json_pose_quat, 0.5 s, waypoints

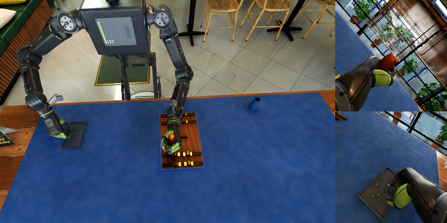R 458 -298 25, -9 24 -97, 97 23 -3, 3, tips 17 32 106, 18 59 107, 6 43 74, -10 41 66, -21 39 60. L 642 190 184, 68 -73 4, -73 -68 -12, 0, tips 35 -64 102, 20 -38 68, 6 -36 68, -9 -32 64, -22 -30 62. Base. Camera 860 225 824, -53 0 -85, 4 100 -2
{"right": {"position": [0.458, -0.298, 0.025], "rotation": [0.110, -0.619, -0.775, -0.065], "gripper": 0.003, "thumb": [0.017, 0.032, 0.106], "index": [0.018, 0.059, 0.107], "middle": [0.006, 0.043, 0.074], "ring": [-0.010, 0.041, 0.066], "little": [-0.021, 0.039, 0.060]}, "left": {"position": [0.642, 0.190, 0.184], "rotation": [0.250, 0.617, -0.313, 0.677], "gripper": 0.000, "thumb": [0.035, -0.064, 0.102], "index": [0.020, -0.038, 0.068], "middle": [0.006, -0.036, 0.068], "ring": [-0.009, -0.032, 0.064], "little": [-0.022, -0.030, 0.062]}, "base": [0.000, 0.000, 0.000]}

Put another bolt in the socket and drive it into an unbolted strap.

{"right": {"position": [0.467, -0.296, 0.015], "rotation": [0.098, -0.624, -0.772, -0.078], "gripper": 0.001, "thumb": [0.017, 0.035, 0.107], "index": [0.018, 0.059, 0.108], "middle": [0.006, 0.043, 0.073], "little": [-0.021, 0.039, 0.059]}, "left": {"position": [0.642, 0.189, 0.185], "rotation": [0.249, 0.619, -0.315, 0.675], "thumb": [0.035, -0.066, 0.102], "index": [0.022, -0.047, 0.057], "middle": [0.005, -0.046, 0.058], "ring": [-0.011, -0.043, 0.052], "little": [-0.022, -0.041, 0.047]}}
